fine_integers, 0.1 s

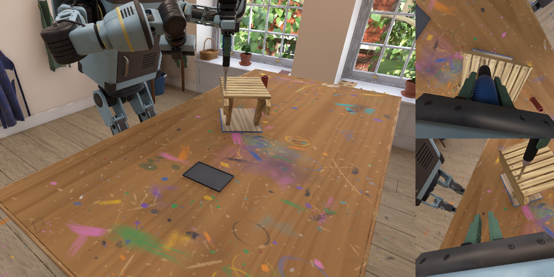R 445 -130 316, -31 54 -78, 87 50 0, 15. L 498 84 329, 1 1 -100, -59 81 0, 36. Base. Camera 1077 -859 563, -50 71 -50, 81 58 2
44536,-13016,31628,-12622,-21883,-4418,1516,49768,8388,32900,-9659,29794,53,3628,0,0,0

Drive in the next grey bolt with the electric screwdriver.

44601,-13033,31667,-12618,-21882,-4424,1516,49891,8610,32900,-9863,29953,-168,11,11,-8,1
